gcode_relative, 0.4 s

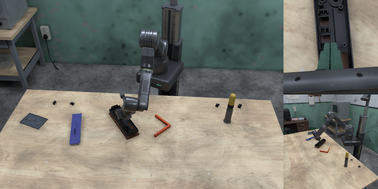R 586 10 77, -28 -41 -86, -83 55 1, 0. Base. Camera 1696 740 1344, -68 -37 -64, -46 89 -2

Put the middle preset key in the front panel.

G91 G1 X1.3 Y0.3 Z-8.1
